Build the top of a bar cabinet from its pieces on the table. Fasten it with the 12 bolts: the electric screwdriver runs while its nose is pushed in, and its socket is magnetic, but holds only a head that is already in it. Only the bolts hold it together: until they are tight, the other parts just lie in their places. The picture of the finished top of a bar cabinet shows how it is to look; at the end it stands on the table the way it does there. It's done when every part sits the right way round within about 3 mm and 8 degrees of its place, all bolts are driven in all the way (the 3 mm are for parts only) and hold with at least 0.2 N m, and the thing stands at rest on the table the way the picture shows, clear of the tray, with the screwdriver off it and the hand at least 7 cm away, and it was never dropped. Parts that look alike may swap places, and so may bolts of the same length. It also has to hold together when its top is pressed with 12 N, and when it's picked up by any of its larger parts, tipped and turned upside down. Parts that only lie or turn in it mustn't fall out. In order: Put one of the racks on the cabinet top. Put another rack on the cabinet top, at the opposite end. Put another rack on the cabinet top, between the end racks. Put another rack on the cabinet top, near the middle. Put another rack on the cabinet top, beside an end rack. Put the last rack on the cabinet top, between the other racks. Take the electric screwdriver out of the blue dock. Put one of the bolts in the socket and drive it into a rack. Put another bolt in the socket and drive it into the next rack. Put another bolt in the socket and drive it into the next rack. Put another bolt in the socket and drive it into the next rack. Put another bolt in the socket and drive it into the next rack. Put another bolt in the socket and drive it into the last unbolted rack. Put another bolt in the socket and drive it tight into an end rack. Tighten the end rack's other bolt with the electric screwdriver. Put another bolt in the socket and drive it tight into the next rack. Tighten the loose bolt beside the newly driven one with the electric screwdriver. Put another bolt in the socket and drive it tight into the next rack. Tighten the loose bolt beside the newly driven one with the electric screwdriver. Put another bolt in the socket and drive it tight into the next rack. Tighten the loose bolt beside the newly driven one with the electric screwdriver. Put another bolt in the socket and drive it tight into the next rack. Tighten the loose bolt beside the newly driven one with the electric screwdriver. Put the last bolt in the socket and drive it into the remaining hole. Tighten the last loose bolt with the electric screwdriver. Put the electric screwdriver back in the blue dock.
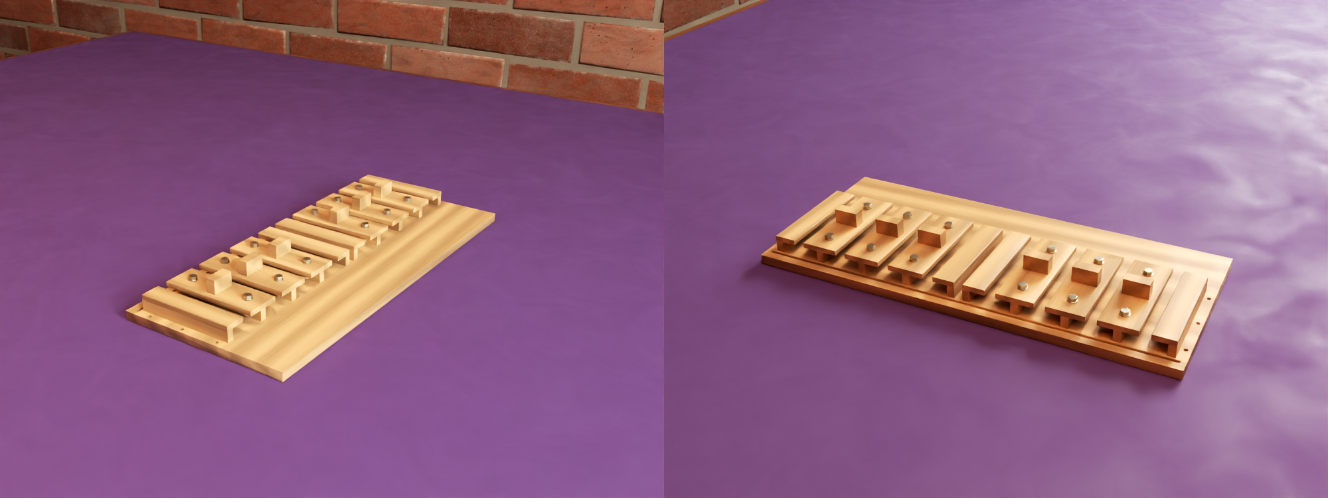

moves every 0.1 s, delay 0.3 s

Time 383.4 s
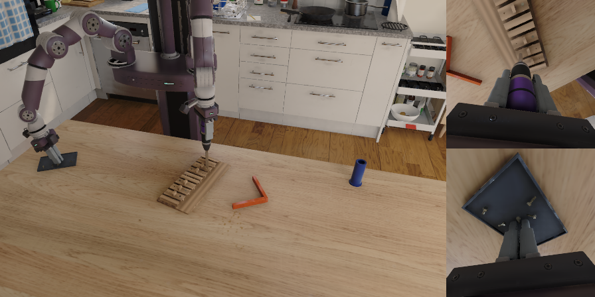C536 R330717532526596495521499598007e341606568 L484675516500600499453501588035e481559555

hold
hold
hold
hold
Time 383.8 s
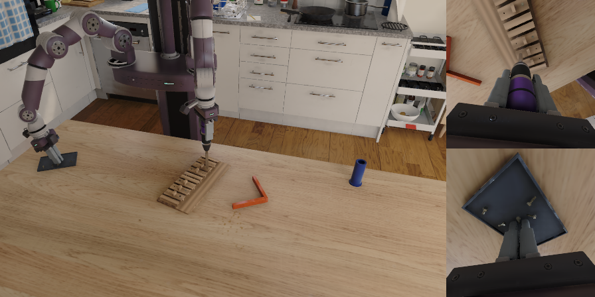C536 R330717532526596495521499598007e341606568 L484675516499600499453500588035e481560555

hold
hold
hold
R500498501
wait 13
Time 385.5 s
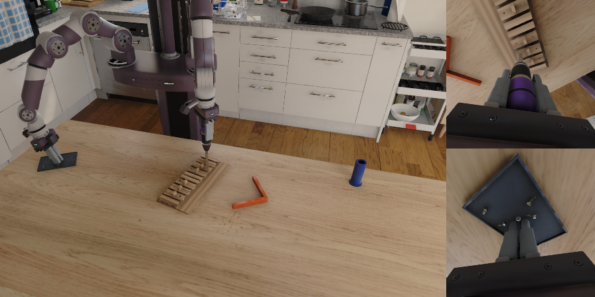C536 R330716532526596495521499598007e341606568 L484675516499600499453500588035e481560555

hold
hold
hold
hold
hold
